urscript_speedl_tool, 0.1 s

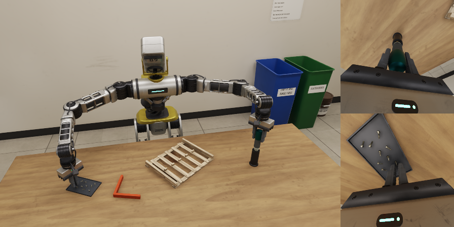R -513 905 896, 0 100 -1, -59 -1 -81, 8. L 428 756 1036, 1 100 1, -67 0 74, 37. Base. Camera 931, -2 50 87, 100 4 0

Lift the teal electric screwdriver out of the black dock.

speedl(in_tool([0.000, 0.000, 0.000, 0.00, 0.00, 0.00]), a=5) # right
rq_move(234) # right
speedl(in_tool([-0.003, -0.002, -0.169, 0.00, 0.00, 0.00]), a=5) # left
rq_move(192) # left
set_base([0.000, 0.000, 0.00])
